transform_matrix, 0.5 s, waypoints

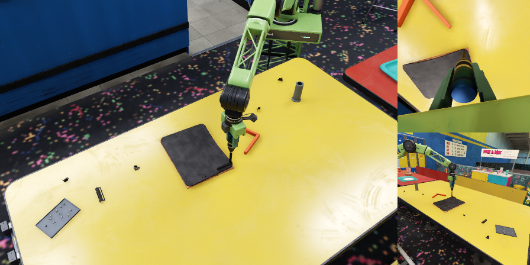R 1105 -163 911, 1 -1 -100, 78 62 0, 36. Base. Camera 2024 -78 1971, -66 -16 -73, -20 98 -3
matrix: -0.623 0.783 0.007 1.105 0.782 0.623 -0.008 -0.163 -0.011 0.001 -1.000 0.911; gripper: 0.036
base: 0.000 0.000 0.000

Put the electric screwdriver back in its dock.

matrix: -0.623 0.782 0.030 1.099 0.780 0.624 -0.044 -0.155 -0.053 -0.004 -0.999 0.909; gripper: 0.001
